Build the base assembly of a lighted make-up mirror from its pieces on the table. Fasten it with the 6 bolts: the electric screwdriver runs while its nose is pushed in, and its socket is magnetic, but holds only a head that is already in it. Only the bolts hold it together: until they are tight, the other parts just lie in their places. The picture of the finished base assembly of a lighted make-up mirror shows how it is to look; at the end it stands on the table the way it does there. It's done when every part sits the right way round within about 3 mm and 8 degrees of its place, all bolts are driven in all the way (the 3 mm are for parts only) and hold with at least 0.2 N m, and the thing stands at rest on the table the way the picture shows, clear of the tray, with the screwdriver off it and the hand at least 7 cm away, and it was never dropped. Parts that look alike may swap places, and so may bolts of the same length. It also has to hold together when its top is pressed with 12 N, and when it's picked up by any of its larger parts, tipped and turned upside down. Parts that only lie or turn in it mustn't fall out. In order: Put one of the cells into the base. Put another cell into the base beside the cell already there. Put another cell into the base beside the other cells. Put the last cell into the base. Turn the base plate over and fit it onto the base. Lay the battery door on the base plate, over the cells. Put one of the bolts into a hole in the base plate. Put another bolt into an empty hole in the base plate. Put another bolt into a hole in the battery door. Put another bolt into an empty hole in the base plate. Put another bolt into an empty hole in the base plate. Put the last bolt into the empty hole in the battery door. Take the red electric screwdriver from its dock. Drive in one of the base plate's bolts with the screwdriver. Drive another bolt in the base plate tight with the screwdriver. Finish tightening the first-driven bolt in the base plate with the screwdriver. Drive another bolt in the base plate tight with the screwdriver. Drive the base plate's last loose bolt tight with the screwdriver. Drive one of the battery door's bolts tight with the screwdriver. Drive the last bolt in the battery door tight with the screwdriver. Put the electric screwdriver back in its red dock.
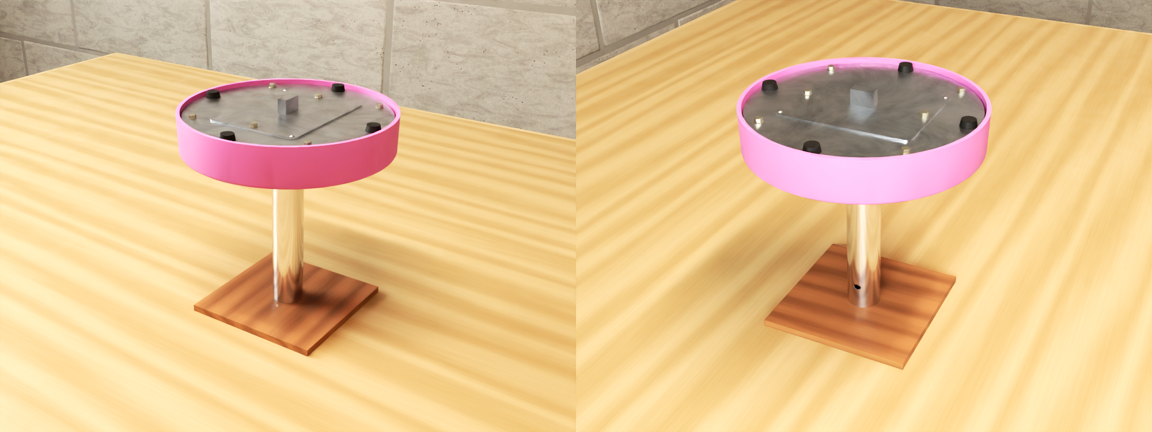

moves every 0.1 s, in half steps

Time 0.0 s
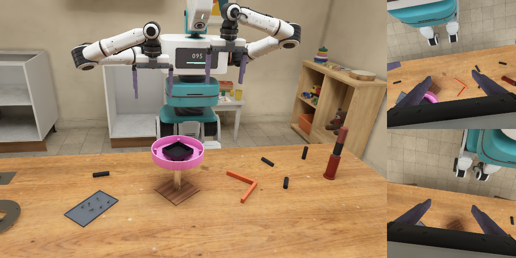C526 R460598521499600500599501516129e392559525 L534578518500600499599500516128e601532545

hold
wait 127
R497504497500506500470
R490510490500518500500e485492513
R483518482500532500500e476486523 Le500500500
R479524475500542500500e471484530
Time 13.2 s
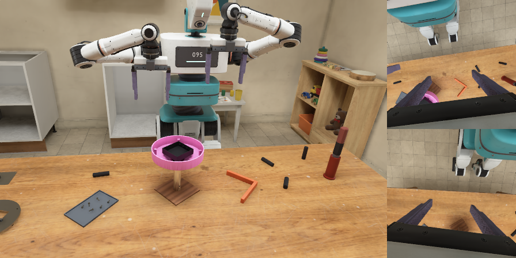C526 R458600519498600501600502503109e389558528 L534578518500600499599500516128e602531545

R476526470500548500500
R474526470498550500500
R472530471498552500500
R472530469500552500500
R474530468500552500500
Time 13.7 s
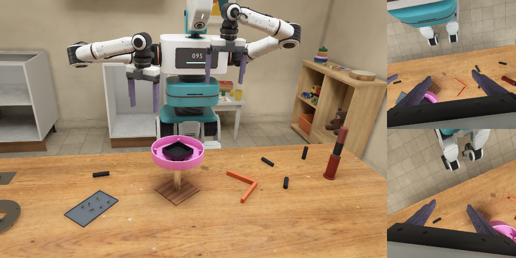C526 R451608511499600501590502456099e383560534 L534578518500600499599500516128e601532545

R474530470500552500500
R474528470498552500500
R474528470498550500500e488502516
R474528470500550500500
R474528470500552500500
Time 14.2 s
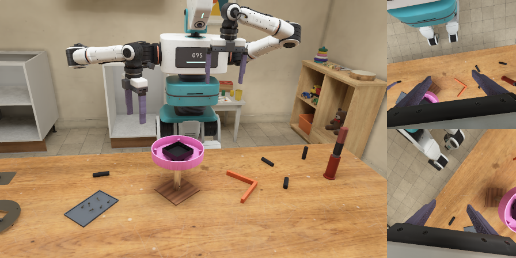C526 R444616503500600502558502419099e380562538 L534578518500600499599500516128e601531545

R472530469500552502500
R472530469498552502500
R474530470498552500500
R474528470500550500500
R474528470500550500500
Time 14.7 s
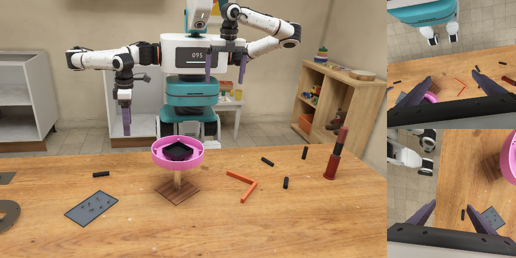C526 R437624495500600502512502401099e379565540 L534578518500600499599500516128e602531545

R474528470498552500500
R474530470498552500500
R472528469500552500500
R474528470500550500500
R474528470500550502500
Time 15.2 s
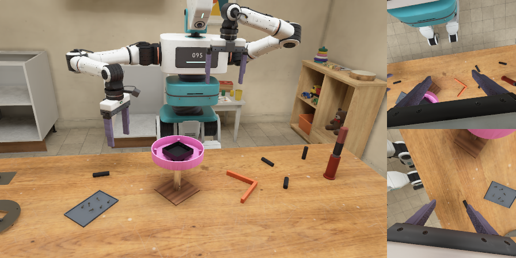C526 R430632487501600502463502407099e379567540 L534578518500600499599500516128e602531545

R474530470498552502500
R474530470498552500500
R474528470500550500500
R474528468500550500500
R474530468498552502500
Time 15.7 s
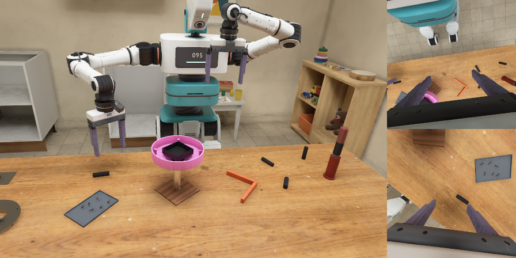C526 R423640478501600502424502435099e380570539 L534578518500600499599500516128e601531545

R474534470498552502500
R475538474500546500500
R480542479500536500500
R489544485498522500500
R495542493498510500500
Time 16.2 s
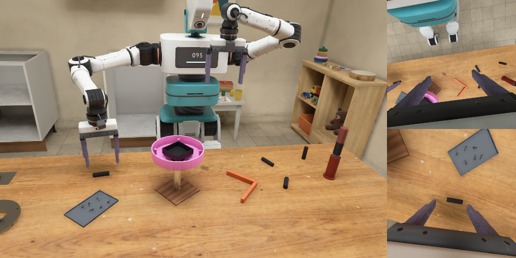C526 R418651472501600501405502469099e382574536 L534578518500600499599500516128e601531545

R498532498
R500516500
hold
hold
hold
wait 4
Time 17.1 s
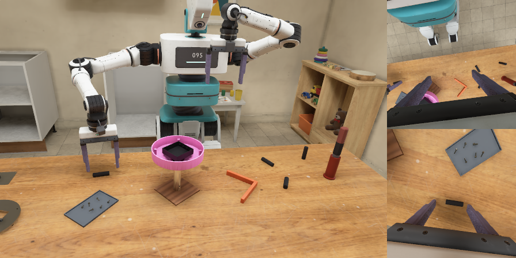C526 R418655471501600500405501470099e383575536 L534578518500600500599500516128e601531545

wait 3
R496500499500500500530
R485500495
R472500490
R464500488
R460500487
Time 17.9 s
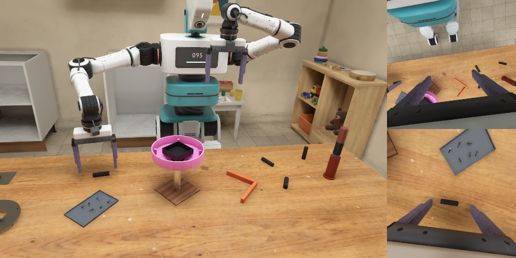C526 R412655470501600501405502470128e382575537 L534578518500600499599500516128e601531545

R463500490
R471500492
R485500495
hold
hold
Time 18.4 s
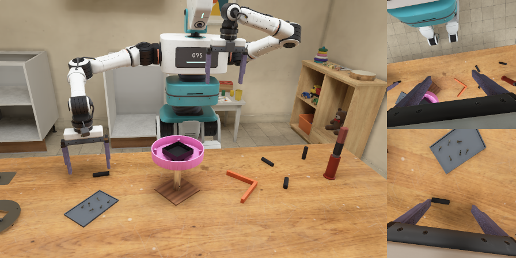C526 R406655468502600501405502470129e382575537 L534578518500600499599500516128e601531545

hold
R500500500
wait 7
R508500502500500500460
R521500507500502500460
R533502509500502502460
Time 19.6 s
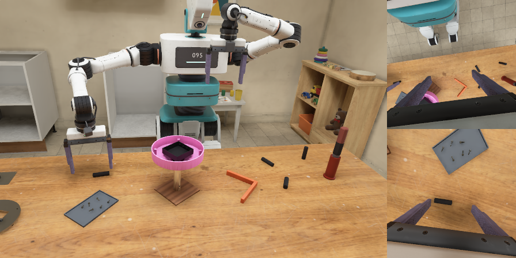C526 R409655469501600500404501471128e382575537 L534578518500600500599500516128e601531545

R538502512e503494495
R534508512500500500465
R521514507
R509524504
R502524500
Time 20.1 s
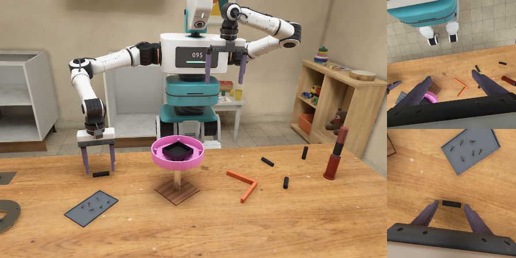C526 R415659471501600500404501471083e383575536 L534578518500600500599500516128e602531545

R500518500
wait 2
R500500500500500500460
R500500500500500500460
R500500500500500500460
hold
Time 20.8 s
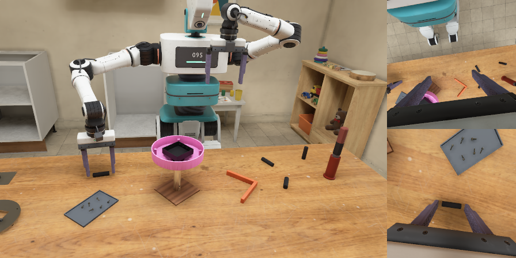C526 R415661471501600500404501471081e383576536 L534578518500600499599500516128e602531545

R500500500500500500460
R500500500500500500460
R500500500500500500490
R500500500500500500490
R500500500500500500490
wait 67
R500486500
R500466500
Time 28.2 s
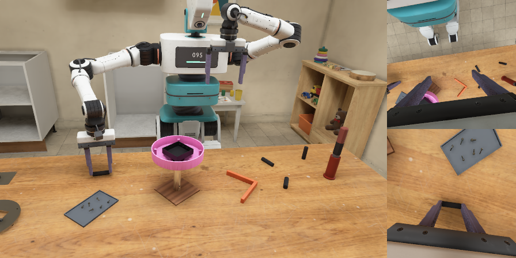C526 R415658471501600500404501471061e383576536 L534578518500600500599500516128e602531545

R511446498500498500500
R524432495502496500500
R545426491502492500500
R564428487500486500500
R577432486500482500500
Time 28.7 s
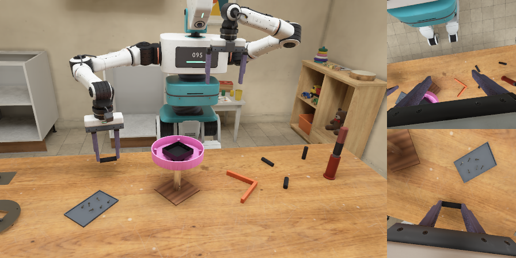C526 R427640468501600500407501463061e385571532 L534578518500600500599500516128e601531545

R581434485500482500500
R582434483502484500500
R582434483502484500500
R582436483500482500500
R583438485500482498500
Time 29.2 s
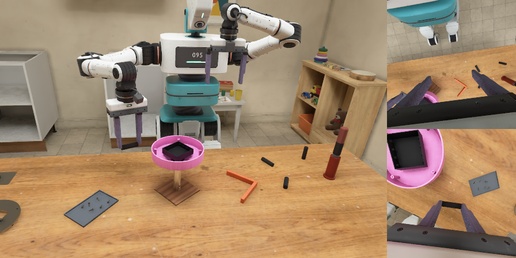C526 R449622464500600501415501448061e398566520 L534578518500600499599500516128e601531545

R583440484500482498500
R586440482498482500500
R588444482498482500500
R590452483500482500500
R590470481500484500500
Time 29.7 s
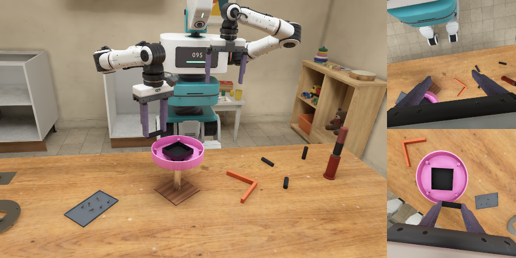C526 R473607460501600502425502434061e419559510 L534578518500600499599500516128e601531545

R586488482498484500500
R569510486498488500500
R543526491498494500500
R520536494
R505538497
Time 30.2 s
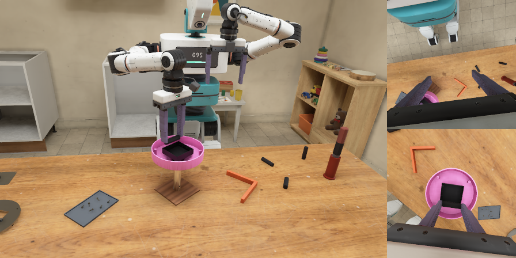C526 R486612457500600501430501429061e433559507 L534578518500600499599500516128e601531545

R500528500500498500500
hold
hold
hold
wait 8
R502502502498500502500
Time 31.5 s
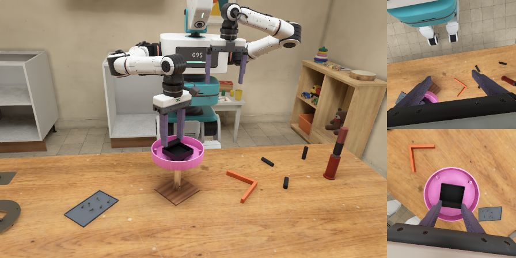C526 R486615457500600501430501428061e433560507 L534578518500600500599500516128e602531545

R501506504495502505500
R501508504492502508500
R502508502
R502508502498500502500
R500508502
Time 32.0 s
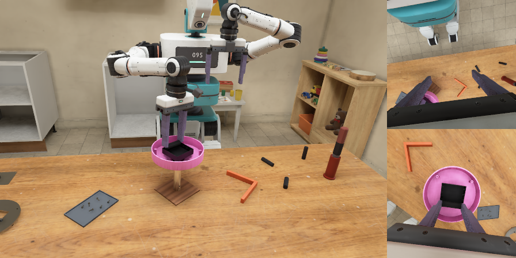C526 R486617458496600496430494429061e432561507 L534578518500600500599500516128e602531545

R502504500
R504502501502500498500
R503502503505500497500
R502502502506500493500
R502502502506500493500
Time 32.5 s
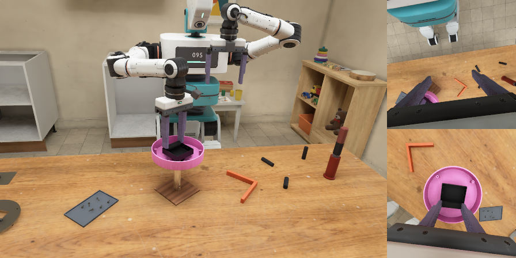C526 R486618458499600499429499429061e432562507 L534578518500600500599500516128e602531545

R502502500505498495500
R502502500
R502504500
R502508502
hold
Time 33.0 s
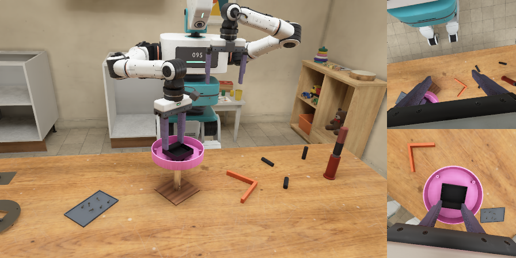C526 R486619458501600501430501429061e432562507 L534578518500600499599500516128e602531545

R502504502
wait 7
R502504502500500500514
R502504502500500500508
hold
hold
hold
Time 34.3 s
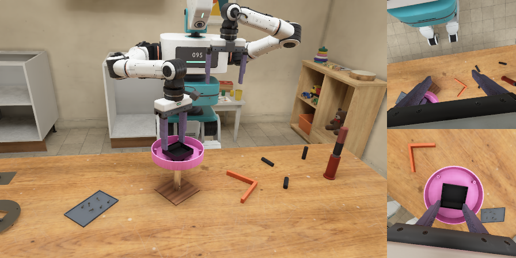C526 R487619458501600500430501428069e431563507 L534578518500600499599500516128e602531545

hold
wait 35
R498490500
R498470500
R482452508
R456444523
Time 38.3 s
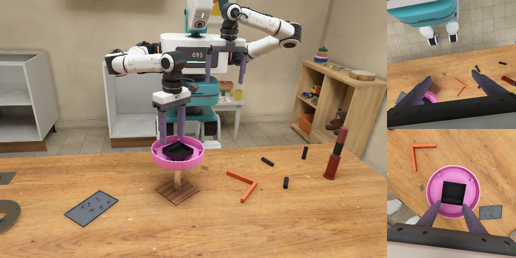C526 R484611460501600500430501428069e430560507 L534578518500600500599500516128e602531545

R429452534e426478519
R413466540e410474529
R408478545e404476538
R407480549
R407480549
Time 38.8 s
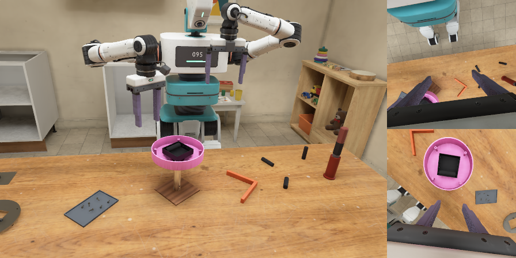C526 R460603472501600500430500428069e406554516 L534578518500600499599500516128e602531545

R410482546
R426484537e441486546
R447488527
R470492516
hold
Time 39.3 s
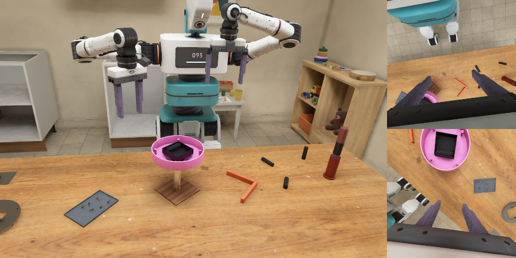C526 R445600479501600500430501428069e392553526 L534578518500600499599500516128e602531545

hold
hold
hold
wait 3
B500500498
R493500503500502500500 L496500499500502500500 B500500491
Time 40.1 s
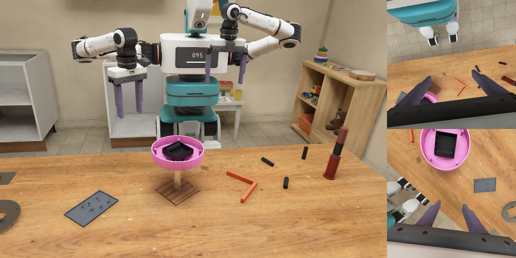C526 R445600479501600501430501429069e392553526 L533578518500600499599500515128e601531545

R482500508500504500500 L489500495500504500500 B500500481
R469500514500508500500 L477500493500506500500 B500500470
R462500517500508498500 L471500492500508500500 B500500461
R462500520500508498500 L471500491500508500500 B500500452
R465500522500508500500 L472500494500508500500 B500500443
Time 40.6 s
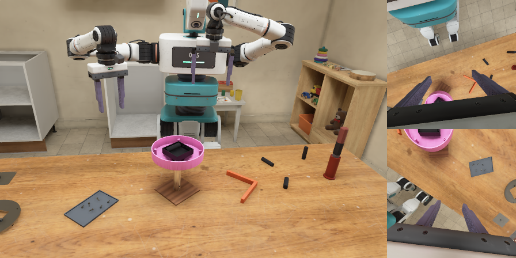C526 R423600491501600500418501443069e378554547 L517578513500600500600500497128e588531530

R468500523500508500500 L474500496500508500500 B500500436
R473500523500508500500 L478500499498508500500 B500500431
R478500520502506500500 L482500500498506500500 B500500426
R485500517502504500500 L484500501500504500500 B500500423
R490500513500504500500 L488500501500504500500 B500500422
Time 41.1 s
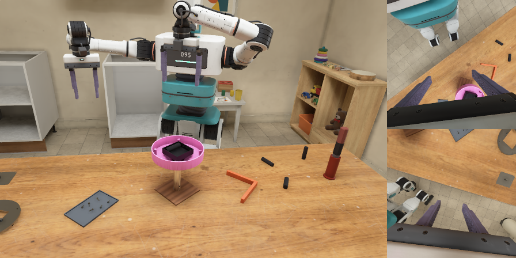C526 R390600523502600500404502473069e364556589 L486578513500600500594500465128e559531510

R492500510 L492500501 B500500422
B500500423
R501500497 L502500499 B500500426
R504500492 L506500498 B500500430
R505500487503498501500 L509500496500498500500 B500500436
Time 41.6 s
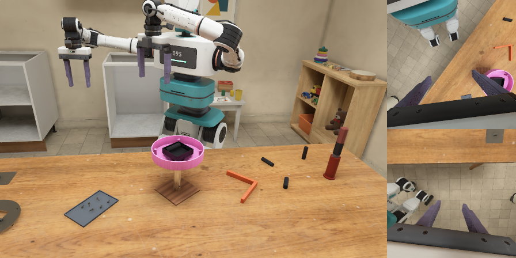C526 R370600559501600499400501502069e365556629 L459578521500600500579500439128e528531497

R508500480501494502500 L512500494500496500500 B500500443
R509500474500494500500 L516500491501494502500 B500500451
R510500470500494500500e499490475 L520500490501492502500 B500500459
R511500466500492500500 L521500488500492500500 B500500469
R511500460500492500500 L524500485500492500500 B500500480
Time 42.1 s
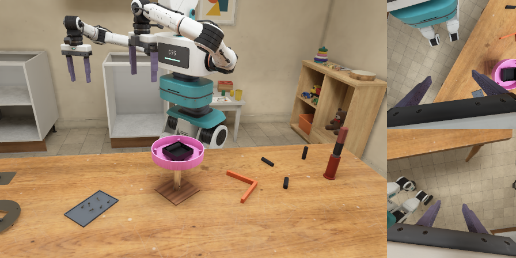C526 R366600575501600500401501514069e370554646 L449578527499600500571500430128e513531492

R510500457500492500500 L525500484500492500500 B500500490
R511500461500492500500 L523500484500492500500 B506500490
R505500484 L511500494 B519500478
R492502516500504500500 L487502506502504499500 B533499461
R485504541500510500500 L469504513500510497500 B541498450
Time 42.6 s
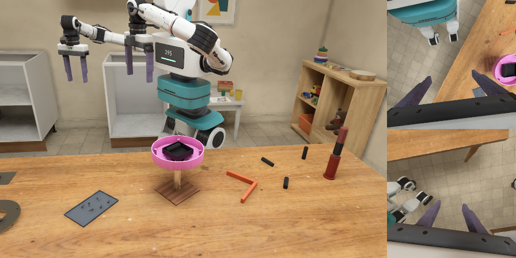C526 R360599575501600500402501518069e368553646 L442578524499600500568501427128e503532484

R490502543499510499500 L472502517499510499500 B540498450
L491498511500504500500 B531499462
R505498483500496500500 L511498494501496501500e513494496 B515500481
R506498452501488501500 L527498479501490501500
R508498446501488501500 L533498476499488501500
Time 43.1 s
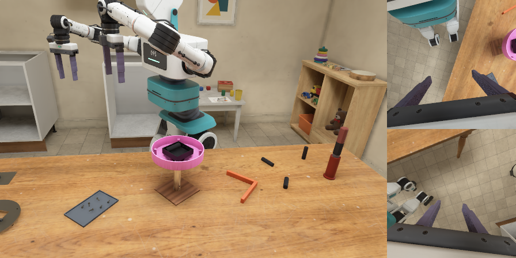C526 R347600582501600499405502530069e364554652 L422578522500600501559501419128e479531475

R504498460500492500500 L523500483499492501500
R499502480500496500500 L508500491500496500500
R500502492 L503500497
hold
R500498500
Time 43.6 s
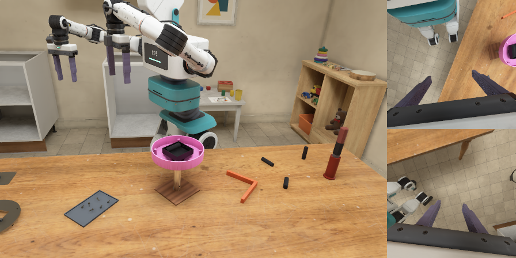C526 R349600576501600500403501526069e363553646 L426578519499600500562501422128e483531473

hold
hold
hold
B500500502
R501500493500498500500 L503500497500498500500 B502500508
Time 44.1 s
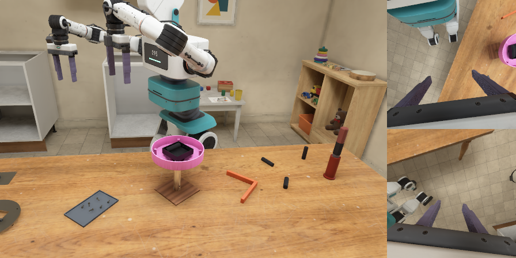C526 R348600576501600500403501525069e363553646 L426578519499600500563500422128e483531473

R503500481500496500500 L510500492500496500500 B504500518
R504502469500494500500 L516500485500494500500 B505500527
R505500463500492500500 L521500484500492500500 B507500536
R508500463500492500500 L521500487500492500500 B509500544
R509500463500492500500 L520500486500494500500 B511501552
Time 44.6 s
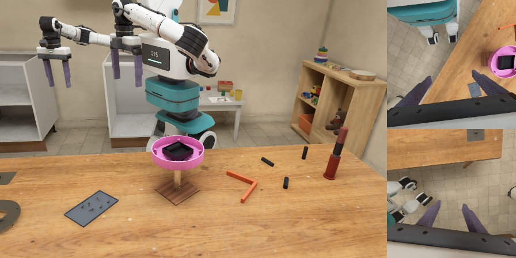C526 R351600547502600500400502506069e355552623 L438578507499600500576500436128e499532470

R509500465500494500500 L521500487500494500500 B512501558
R510500468501494502500 L521500491500494500500 B513501564
R511500475501494502500 L518500494500494500500 B514501570
R512500478498494501500 L516500495500494500500 B515501574
R511500480498496501500 L514500496502494499500 B515501577
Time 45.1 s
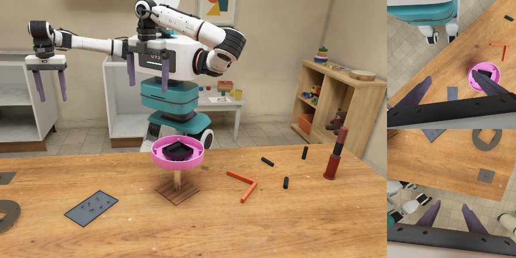C526 R366600502501600501403501474069e349552576 L462578490499600499593501463128e530533471

R511500486500496500500 L511500499 B515501580
R509500492 L508500499500498500500 B516501581
R506500494 L506500500 B516501581
B516501579
R498500502 B516501577
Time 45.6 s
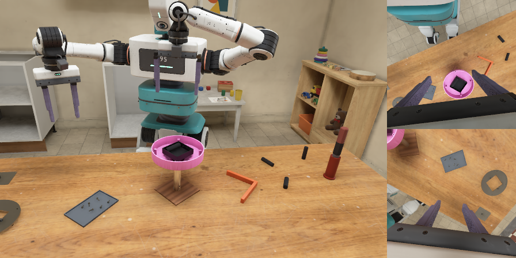C526 R395600462501600501416501445069e356551526 L490578482499600500600501494128e560533485

R495500505 L496500501 B515501574
R491500507498502500500 L494500499500502500500 B514501570
R486500509498504500500 L490500496500504500500 B513501564
R484498510500504500500 L488500496500504500500 B512501558
R479500511500504500500 L484500495500504498500 B510501551
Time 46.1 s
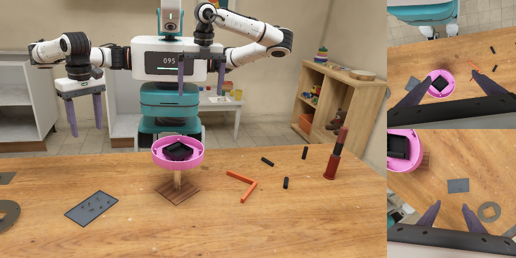C526 R422600440500600501431501428069e369552492 L509579480499600500599501517128e578533500

R475500512500506500500 L482500494500506498500 B509500544
R470500512500506498500 L481498493500506500500 B507500536
R467500513500506498500 L477500492500508500500 B505500527
R465500513500508500500 L477500491500508500500 B503500517
R464498515500508500500 L475500491500508500500 B502500508
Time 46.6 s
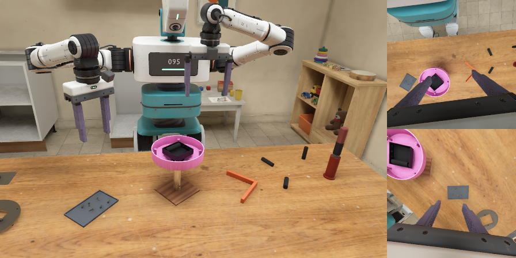C526 R428600435501600501434501425069e373553480 L513578479500600500598500521128e581532506

R464500512500508500500 L476500490500508500500
R471500512500506500500 L479500491498506500500
R480500508500504500500 L489500495498504500500
R491500504 L494500499
R498500502
